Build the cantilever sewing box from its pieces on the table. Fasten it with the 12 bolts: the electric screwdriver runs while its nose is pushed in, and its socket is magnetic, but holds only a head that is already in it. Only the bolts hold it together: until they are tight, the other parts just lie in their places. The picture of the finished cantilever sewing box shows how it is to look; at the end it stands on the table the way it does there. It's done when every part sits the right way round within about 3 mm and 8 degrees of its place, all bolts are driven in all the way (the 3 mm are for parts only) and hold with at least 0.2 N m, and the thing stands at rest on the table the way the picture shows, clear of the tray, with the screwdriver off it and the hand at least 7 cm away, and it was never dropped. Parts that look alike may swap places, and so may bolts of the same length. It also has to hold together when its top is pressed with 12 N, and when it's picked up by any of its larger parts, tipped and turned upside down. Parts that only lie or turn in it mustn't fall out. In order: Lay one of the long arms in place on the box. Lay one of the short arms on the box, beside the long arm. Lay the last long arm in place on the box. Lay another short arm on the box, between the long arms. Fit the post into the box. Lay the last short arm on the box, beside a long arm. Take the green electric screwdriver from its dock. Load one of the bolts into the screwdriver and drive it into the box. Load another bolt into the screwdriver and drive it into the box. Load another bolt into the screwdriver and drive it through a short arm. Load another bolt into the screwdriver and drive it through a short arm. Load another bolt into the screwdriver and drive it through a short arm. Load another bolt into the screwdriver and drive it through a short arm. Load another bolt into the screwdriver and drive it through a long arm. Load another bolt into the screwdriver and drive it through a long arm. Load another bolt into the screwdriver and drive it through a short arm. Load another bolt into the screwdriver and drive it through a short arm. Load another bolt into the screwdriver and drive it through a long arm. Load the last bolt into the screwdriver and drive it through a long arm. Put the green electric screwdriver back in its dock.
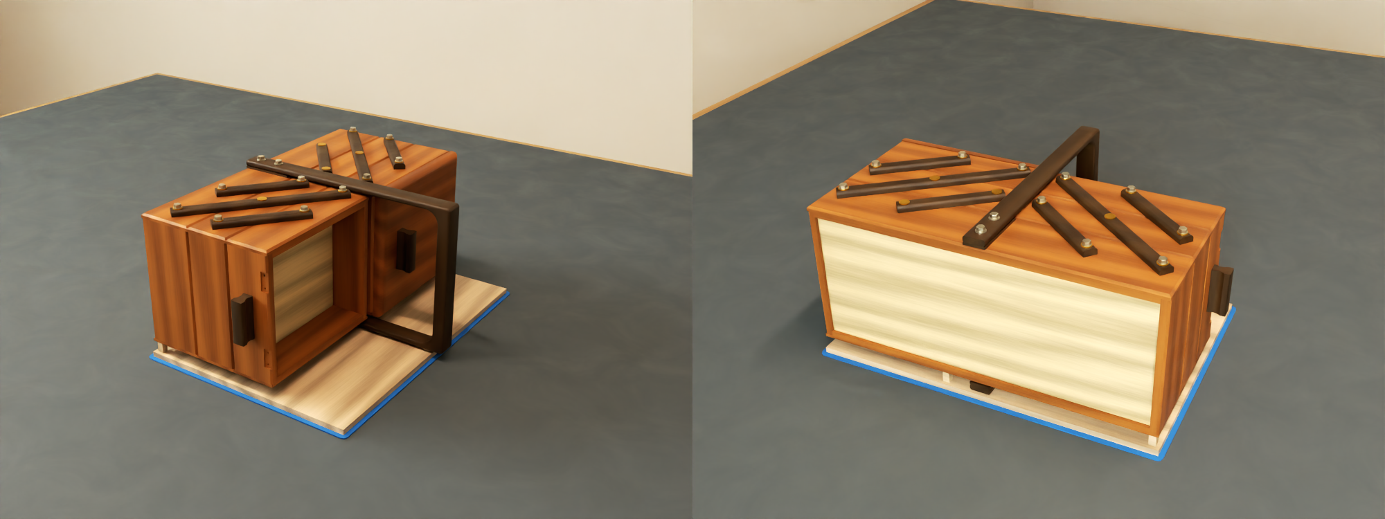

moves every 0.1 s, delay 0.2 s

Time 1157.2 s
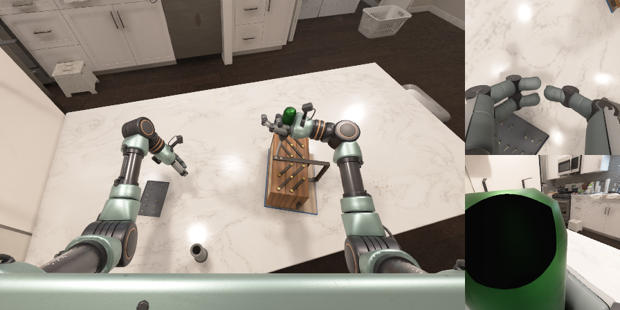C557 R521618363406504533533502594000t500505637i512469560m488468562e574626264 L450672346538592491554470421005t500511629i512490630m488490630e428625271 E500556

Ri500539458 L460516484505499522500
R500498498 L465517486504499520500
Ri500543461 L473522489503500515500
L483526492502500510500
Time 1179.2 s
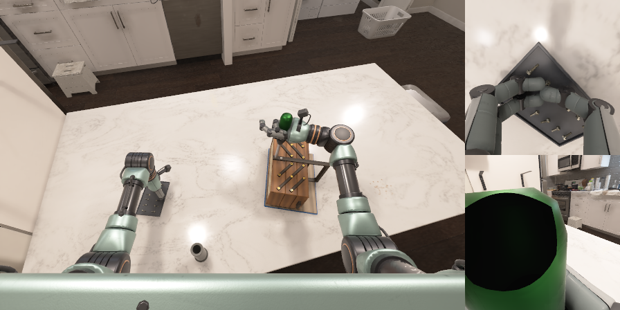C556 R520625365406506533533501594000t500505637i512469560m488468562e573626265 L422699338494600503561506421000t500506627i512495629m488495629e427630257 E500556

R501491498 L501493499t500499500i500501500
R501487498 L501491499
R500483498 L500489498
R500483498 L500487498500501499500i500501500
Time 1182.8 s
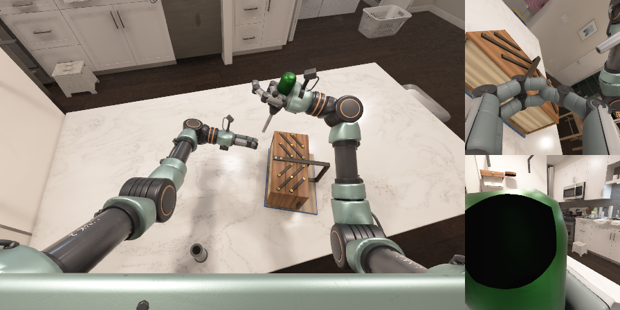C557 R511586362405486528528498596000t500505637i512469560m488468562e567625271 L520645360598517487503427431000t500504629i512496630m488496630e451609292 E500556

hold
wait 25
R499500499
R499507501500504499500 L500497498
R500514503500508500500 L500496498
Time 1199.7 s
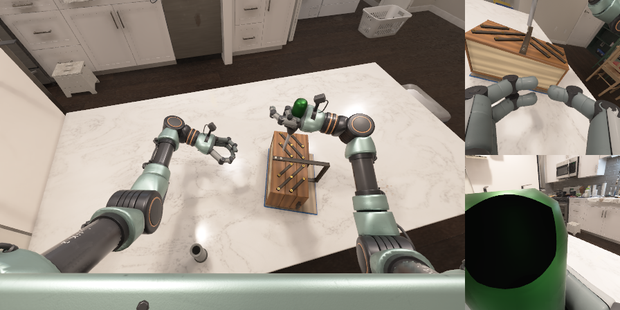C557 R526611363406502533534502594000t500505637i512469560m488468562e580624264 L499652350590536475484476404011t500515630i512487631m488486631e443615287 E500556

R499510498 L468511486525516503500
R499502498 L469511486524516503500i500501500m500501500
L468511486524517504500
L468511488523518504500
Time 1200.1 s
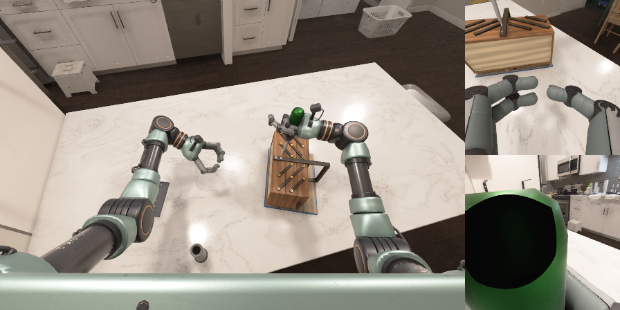C557 R526618363406503533533502594000t500505637i512469560m488468562e578625263 L485658344582550472462511408010t500514629i512487631m488487631e438618283 E500556

L466512488524519504500
L467512488523519503500t500499500i500501500m500501500
L466512488522519504500t500498499i500502499m500501499
L466511488522519504500t500496498i500503499m500503499
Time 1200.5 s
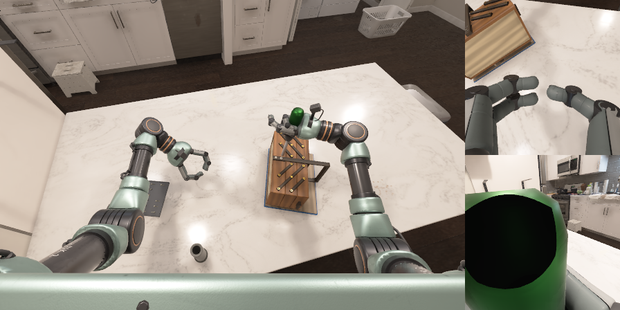C557 R526618363406503533533502594000t500505637i512469560m488468562e578625263 L470664338571565472438537430009t500514630i512487631m488487631e432621278 E500556

L465511488522519505500t500499500i500501500m500501500
L464512488521519505500
L465511489520520506500
R500499499 L467511490521521506500
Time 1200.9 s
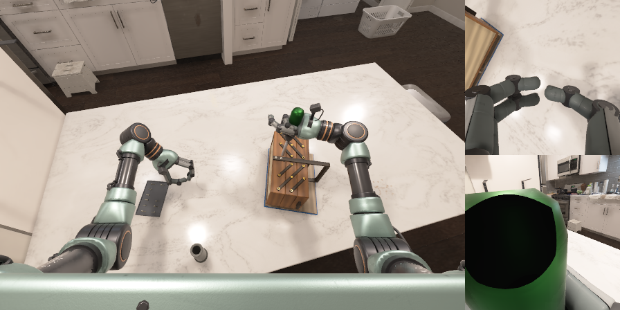C557 R526618363406503533533502594000t500505637i512469560m488468562e579625264 L454671333558578477420550466005t500511629i512489630m488489630e426624270 E500556

Rm501542458 L469510490520521507500
Rm501542458 L471509490519521508500
Rm501542458 L473508491518521508500
Rm501542458 L473509491518523508500
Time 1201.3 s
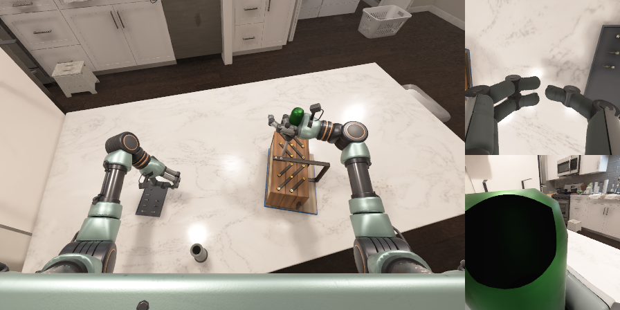C557 R526618363406503533533502594000t500505637i512469560m488468562e579625264 L439676330544589486411545507006t500512629i512489631m488489630e419627261 E500556

Rm501542458 L474511491516522508500
Rm501542458 L476513492515521508500
Ri499542461m501542458 L481518493512518507500
Ri499542461m501542458 L487524495508513506500
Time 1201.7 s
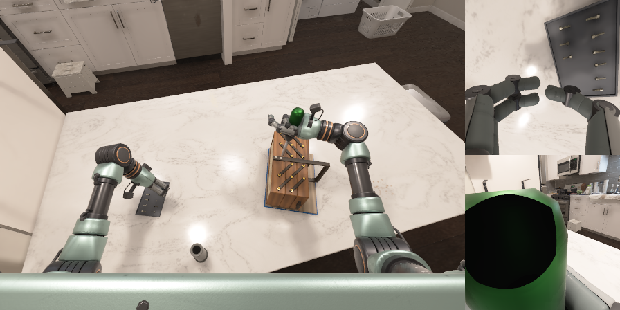C557 R526618363406503533533502594000t500505637i512469560m488468562e579625264 L428681327532595496414531542006t500512629i512489631m488489630e413627252 E500556

Ri499542461m501542458 L493525496505507504500
Ri499542461m501542458 L498520498
Ri499542461m501542458 L500512499
Ri499542461m501542458 L501504499500500500500
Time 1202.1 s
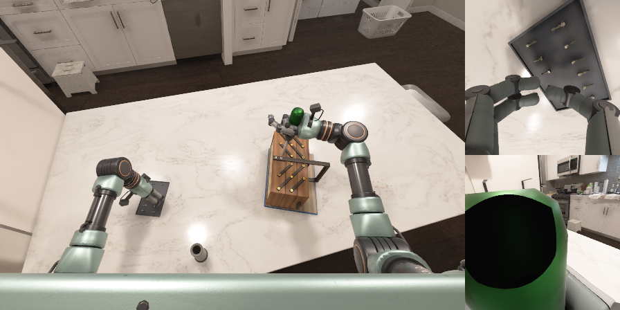C556 R526618363406503533533502594000t500505637i512469560m488468562e579625264 L421691326524597504423517562006t500512629i512489631m488489630e412628246 E500556

Ri499542461m501542458
Ri499542461m501542458
Ri499542461m501542458
Ri499542461m501542458
Ri499542461m501542458
Ri499542461m501542458
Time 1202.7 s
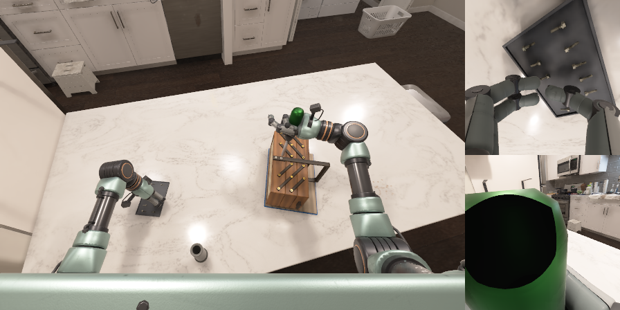C557 R526618363406503533533502594000t500505637i512469560m488468562e579625264 L421694326523597504423516562006t500512629i512489631m488489630e413628246 E500556

Ri499542461m501542458
Ri499542461m501542458
Ri499542461m501542458
Ri499542461m501542458
Ri499542461m501542458
Ri499542461m501542458
Ri499542461m501542458
Ri499542461m501542458
Ri499542461m501542458
Ri499542461m501542458
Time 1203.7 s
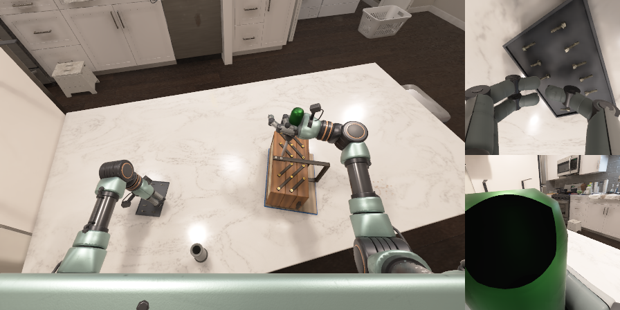C557 R526618363406503533533502594000t500505637i512469560m488468562e579625264 L422694326523597504423516562006t500512629i512489631m488489630e413628246 E500556

Ri499542461m501542458
Ri499542461m501542458
Ri499542461m501542458
Ri499542461m501542458
Ri499542461m501542458
R500500499i499542461m501542458
R500502499i499542461m501542458
R500503498i499542461m501542458
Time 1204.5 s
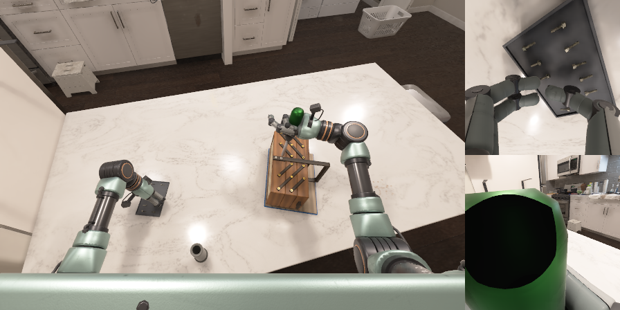C557 R526618363406503533533502594000t500505637i512469560m488468562e579625264 L422694326523597504423516562006t500512629i512489631m488489630e413628246 E500556

R500502498i499542461m501542458
R499501499i499542461m501542458
R499500499i499542461m501542458
Ri499542461m501542458
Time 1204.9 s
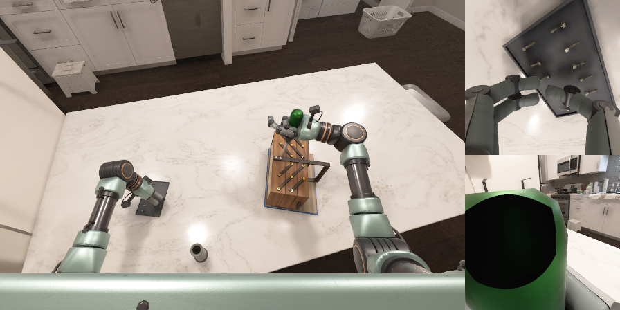C557 R526620363406503533533502594000t500505637i512469560m488468562e578625264 L422694326523597504423516562006t500512629i512489631m488489630e413628246 E500556

R499500499i499542461m501542458
R499500499i499542461m501542458
R499500499i499542461m501542458
Ri499542461m501542458
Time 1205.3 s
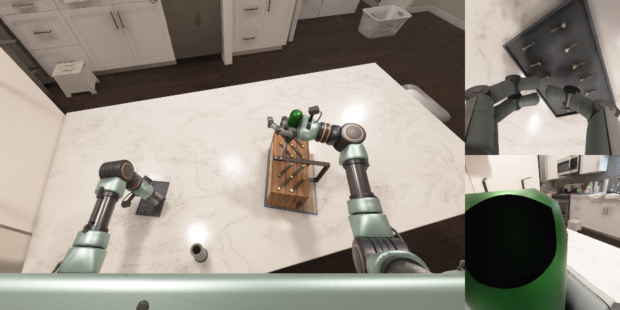C557 R526621363406504533533502594000t500505637i512469560m488468562e578625264 L422694326523597504423516562006t500512629i512489631m488489630e413628246 E500556

R500500498i499542461m501542458
R501500498i499542461m501542458
R501500498i499542461m501542458
R501500499i499542461m501542458
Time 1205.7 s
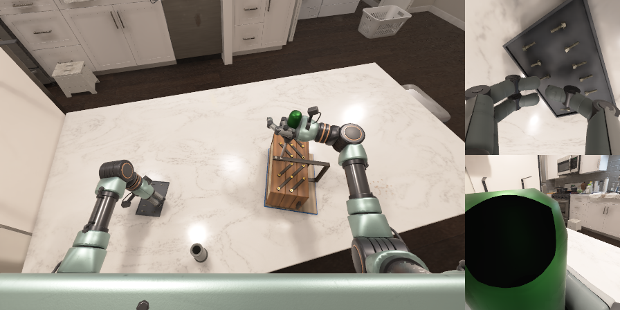C557 R526621363406504533533502594000t500505637i512469560m488468562e578625264 L421694326523597504423516562006t500512629i512489631m488489630e413628246 E500556

R501500500i499542461m501542458
R500499500i499542461m501542458
R499499500i499542461m501542458
R499500499i499542461m501542458
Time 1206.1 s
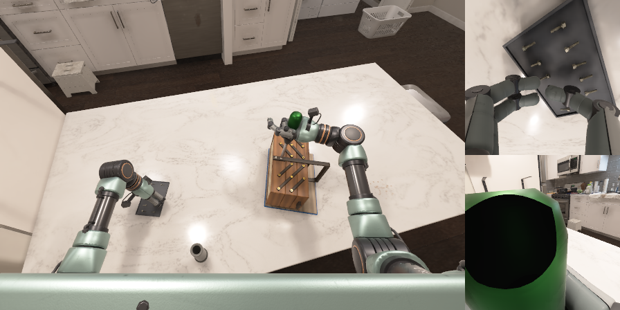C556 R526622363406503533533502594000t500505637i512469560m488468562e578625264 L422694326523597504423516562006t500512629i512489631m488489630e413628246 E500556

Ri499542461m501542458
R500500498i499542461m501542458
Ri499542461m501542458
Ri499542461m501542458
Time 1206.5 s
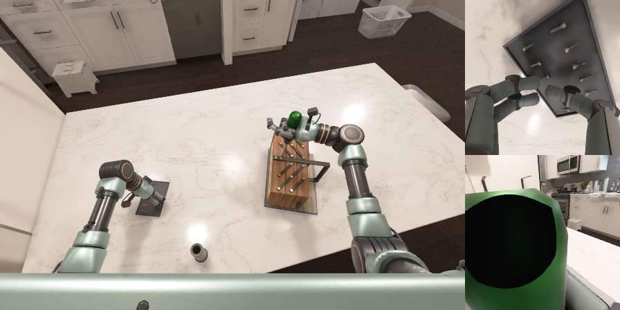C556 R526622364406504533533502594000t500505637i512469560m488468562e578625264 L422694326523597504423516562006t500512629i512489631m488489630e413628246 E500556

Ri499542461m501542458
Ri499542461m501542458
Ri499542461m501542458
Ri499542461m501542458
Ri499542461m501542458
Ri499542461m501542458
Ri499542461m501542458
R500501499i499542461m501542458
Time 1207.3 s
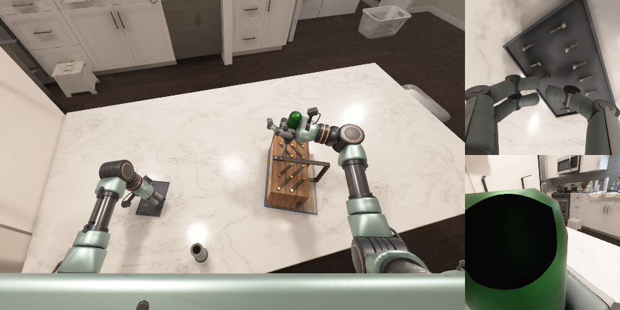C556 R526622364406504533533502594000t500505637i512469560m488468562e578625264 L422694326524597504423516562006t500512629i512489631m488489630e414628246 E500556

R500503499i499542461m501542458
Ri499542461m501542458
R501503499i499542461m501542458
R501503499i499542461m501542458
R501503499i499542461m501542458
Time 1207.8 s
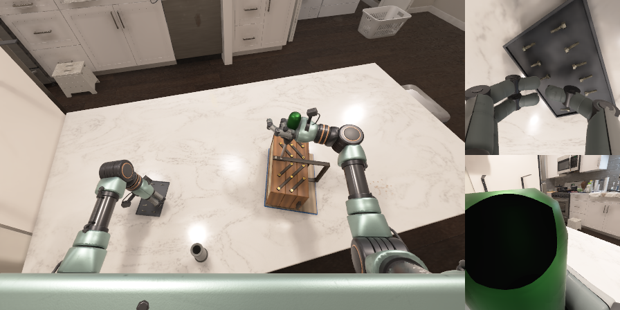C556 R526623364406505533533502594000t500505637i512469560m488468562e577625264 L422694326524597504423516562006t500512629i512489631m488489630e414628246 E500556

Ri499542461m501542458
Ri499542461m501542458
Ri499542461m501542458
Ri499542461m501542458
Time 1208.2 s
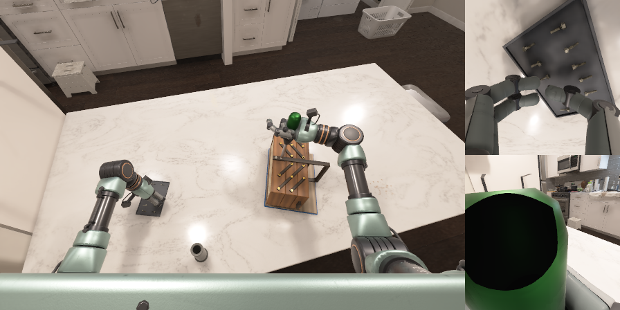C556 R526623364406505533533502594000t500505637i512469560m488468562e578625264 L422694326524597504423516562006t500512629i512489631m488489630e414628246 E500556

Ri499542461m501542458
R501503498i499542461m501542458
R501504498i499542461m501542458
Ri499542461m501542458
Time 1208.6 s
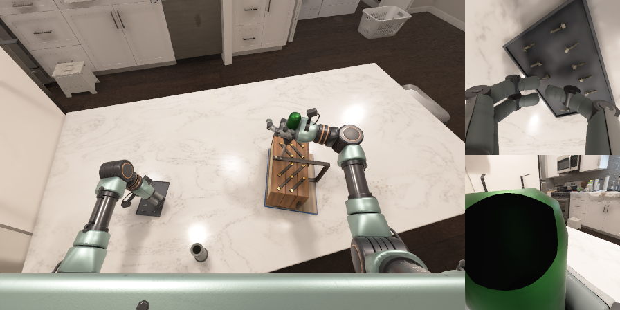C556 R526623364406505533533502594000t500505637i512469560m488468562e577625264 L422694326524597504423516562006t500512629i512489631m488489630e414628246 E500556

R501504499i499542461m501542458
R501504499i499542461m501542458
Ri499542461m501542458
R501505499i499542461m501542458
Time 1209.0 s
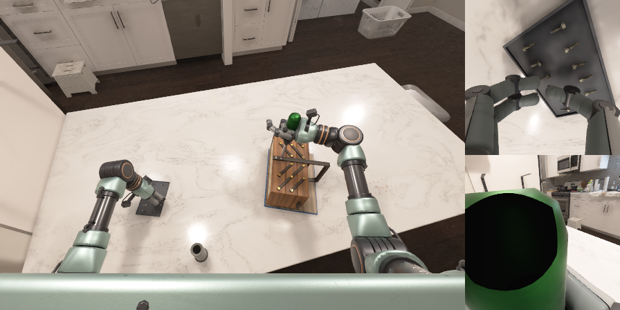C556 R526624364406505533533502594000t500505637i512469560m488468562e577626265 L422694326524597504423516562006t500512629i512489631m488489630e414628246 E500556

Ri499542461m501542458
Ri499542461m501542458
Ri499542461m501542458
Ri499542461m501542458
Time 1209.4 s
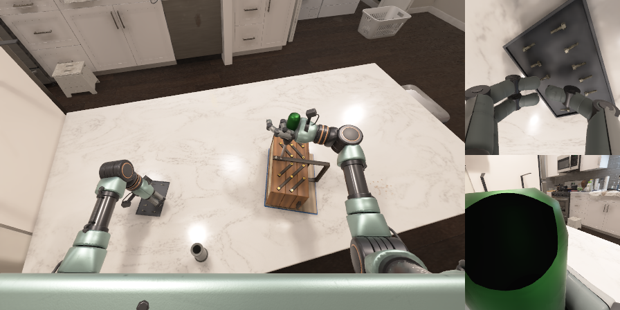C556 R526624364406506533533502594000t500505637i512469560m488468562e577626265 L422694326524597504423516562006t500512629i512489631m488489630e414628247 E500556

Ri499542461m501542458
Ri499542461m501542458
Ri499542461m501542458
Ri499542461m501542458
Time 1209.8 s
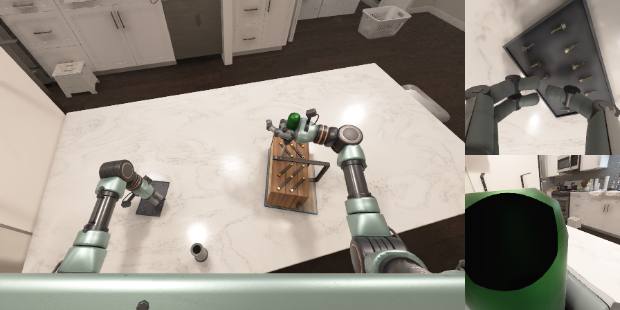C556 R526624364406506533533502594000t500505637i512469560m488468562e577626265 L422694326524597504423516562006t500512629i512489631m488489630e414628246 E500556

R502504498i499542461m501542458
R502505498i499542461m501542458
Ri499542461m501542458
Ri499542461m501542458
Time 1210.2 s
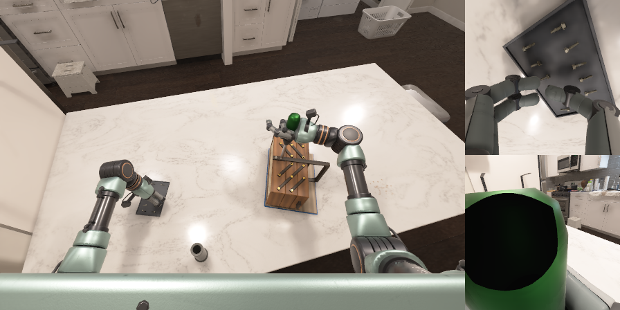C556 R526624364406505533533502594000t500505637i512469560m488468562e577626265 L422694326524597504423516562006t500512629i512489631m488489630e414628246 E500556

Ri499542461m501542458
Ri499542461m501542458
R501504499i499542461m501542458
Ri499542461m501542458
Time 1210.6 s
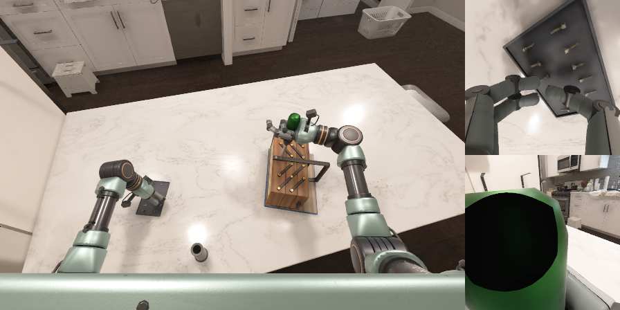C556 R526624364406505533533502594000t500505637i512469560m488468562e577626265 L422694326524597504423516562006t500512629i512489631m488489630e414628247 E500556

Ri499542461m501542458
R501505498i499542461m501542458
Ri499542461m501542458
Ri499542461m501542458
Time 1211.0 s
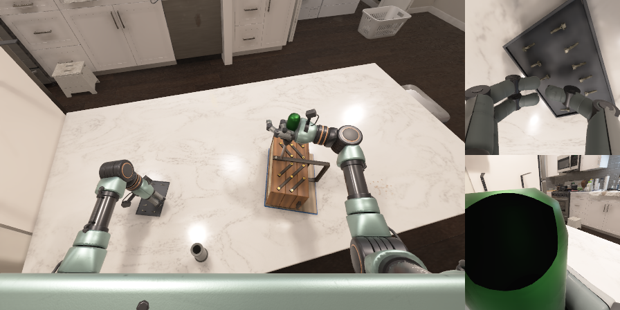C556 R526625364406505533533502594000t500505637i512469560m488468562e577626265 L422694326524597504423516562006t500512629i512489631m488489630e414628246 E500556

R502504499i499542461m501542458
Ri499542461m501542458
R502505499i499542461m501542458
Ri499542461m501542458 L500499500500499501500
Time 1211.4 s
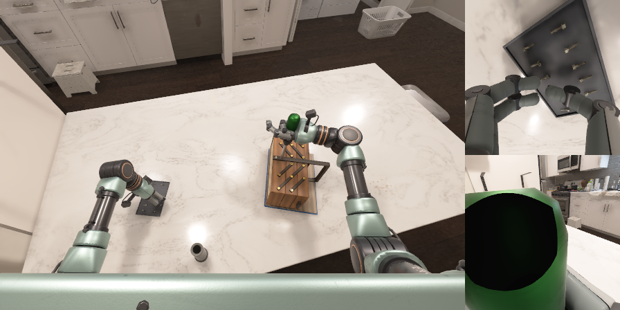C556 R526625364406506533533502594000t500505637i512469560m488469562e577626265 L422694326524597504423516562006t500512629i512489631m488489630e414628247 E500556

Ri499542461m501542458 L500501500500497502500
Ri499542461m501542458 L501502500499495503500
Rt500512494i499542461m501542458 L501503500499494504500
Ri499542461m501542458 L501502501499495503500
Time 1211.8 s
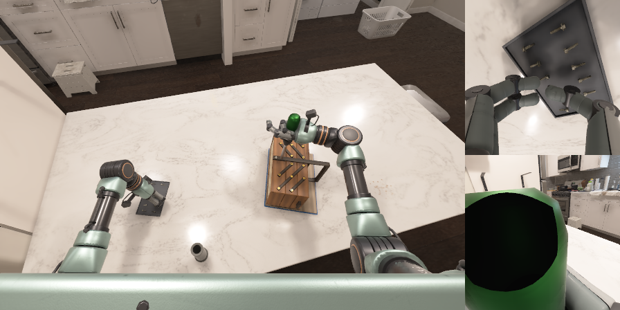C556 R526625364406506533533502594000t500506637i512469560m488469562e577625265 L422694327522597504422515560006t500512629i512489631m488489630e414629247 E500556

R501504498i499542461m501542458 L501503500
Ri499542461m501542458 L500503500
Ri499542461m501542458 L500503499
Ri499542461m501542458 L500503499
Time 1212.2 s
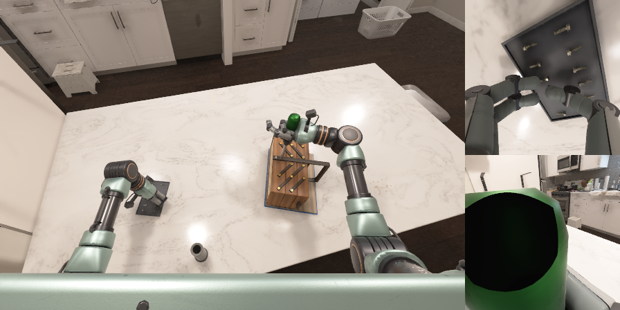C556 R526625364406506533533502594000t500506637i512469560m488469562e577626265 L422696327518598504417513555006t500512629i512489631m488489630e416629247 E500556

Ri499542461m501542458 L501503499
Ri499542461m501542458 L501503500
R502505499i499542461m501542458 L501502500
Ri499542461m501542458 L501502500
